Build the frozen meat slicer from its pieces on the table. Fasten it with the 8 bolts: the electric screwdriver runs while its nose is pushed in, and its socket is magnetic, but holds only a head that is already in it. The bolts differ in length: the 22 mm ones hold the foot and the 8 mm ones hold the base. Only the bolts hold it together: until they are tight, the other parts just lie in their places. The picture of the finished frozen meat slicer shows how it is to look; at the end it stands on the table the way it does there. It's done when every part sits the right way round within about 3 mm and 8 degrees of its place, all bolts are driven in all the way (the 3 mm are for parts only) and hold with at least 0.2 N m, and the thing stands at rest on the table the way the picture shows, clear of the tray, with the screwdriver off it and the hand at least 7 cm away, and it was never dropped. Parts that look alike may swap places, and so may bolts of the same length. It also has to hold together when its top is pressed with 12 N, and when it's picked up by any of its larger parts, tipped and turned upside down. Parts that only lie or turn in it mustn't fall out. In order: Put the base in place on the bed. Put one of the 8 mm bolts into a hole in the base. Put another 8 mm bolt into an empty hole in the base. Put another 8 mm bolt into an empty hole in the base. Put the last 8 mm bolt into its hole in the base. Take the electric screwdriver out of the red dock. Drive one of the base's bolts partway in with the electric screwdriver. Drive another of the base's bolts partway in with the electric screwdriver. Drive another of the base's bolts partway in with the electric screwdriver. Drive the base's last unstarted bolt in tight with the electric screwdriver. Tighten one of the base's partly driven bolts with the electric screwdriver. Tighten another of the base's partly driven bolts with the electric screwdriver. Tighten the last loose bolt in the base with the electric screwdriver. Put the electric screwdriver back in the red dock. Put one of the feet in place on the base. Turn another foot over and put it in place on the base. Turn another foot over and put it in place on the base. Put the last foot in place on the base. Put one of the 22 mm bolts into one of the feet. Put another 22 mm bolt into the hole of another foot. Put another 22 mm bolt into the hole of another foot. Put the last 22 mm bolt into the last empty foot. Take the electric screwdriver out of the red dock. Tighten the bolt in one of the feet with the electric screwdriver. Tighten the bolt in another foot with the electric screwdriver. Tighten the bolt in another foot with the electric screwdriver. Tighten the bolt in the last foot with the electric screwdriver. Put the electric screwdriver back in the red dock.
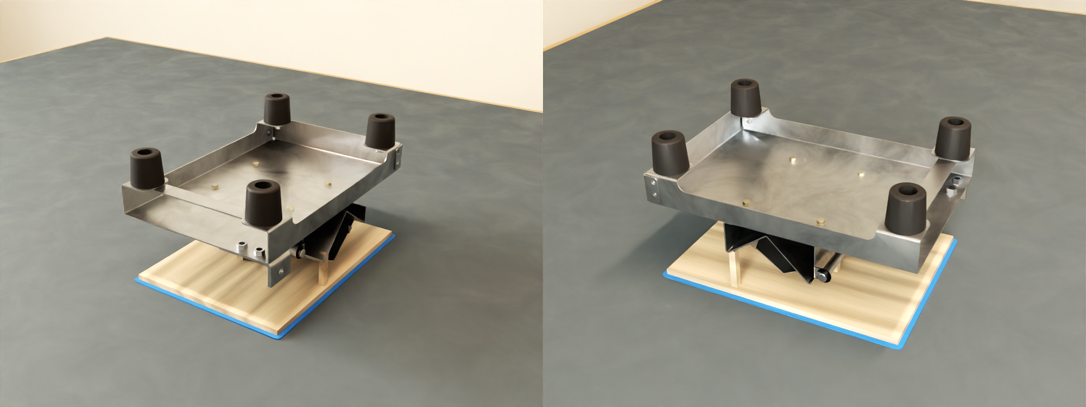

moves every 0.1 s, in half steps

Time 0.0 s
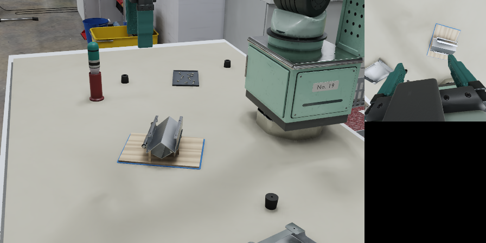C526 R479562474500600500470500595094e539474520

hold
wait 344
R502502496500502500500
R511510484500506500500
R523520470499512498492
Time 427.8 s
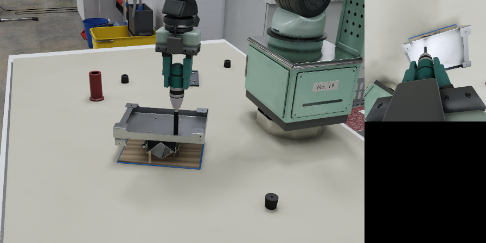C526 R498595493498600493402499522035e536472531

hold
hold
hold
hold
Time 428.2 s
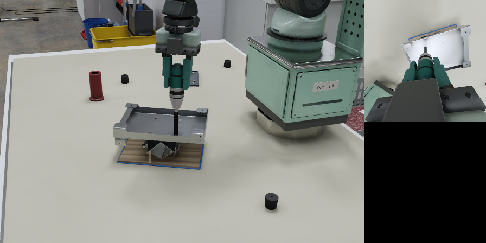C526 R498596493498600493402499522035e536472531

R501506502
hold
hold
R501506502
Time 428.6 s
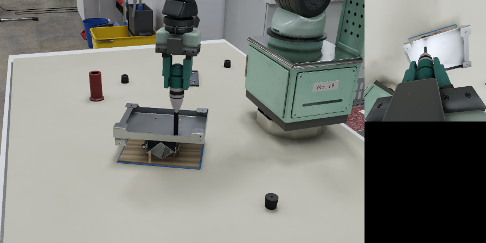C526 R498596493498600493402499522035e536472531

hold
hold
hold
hold
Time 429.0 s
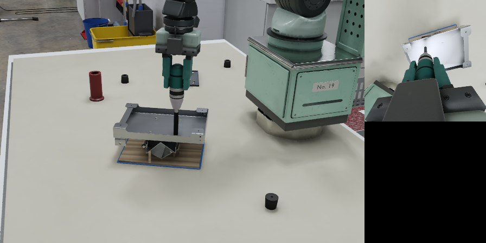C526 R498596493498600493402499522035e535472531

hold
hold
hold
hold
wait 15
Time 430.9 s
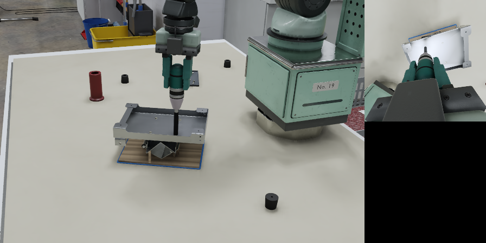C526 R498596493498600493402499522035e535472531

hold
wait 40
R501504502
R501492502
R500478503
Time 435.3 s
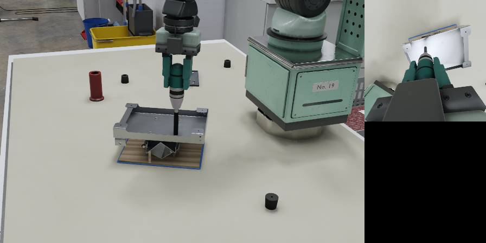C526 R498595493498600493402499522035e536472531

R496468508502504499500
R489460516500508500500
R475466536500516500500
R459474558500524500500
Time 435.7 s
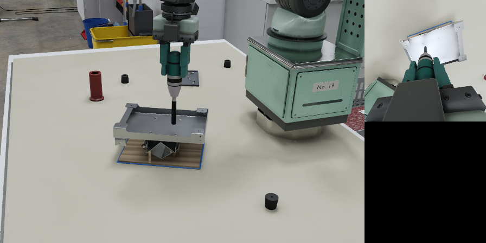C526 R496588497498600494404499528035e540469535

R445482574500530500500
R440484583500534500500
R439486586500538500500
R440486583500536500500
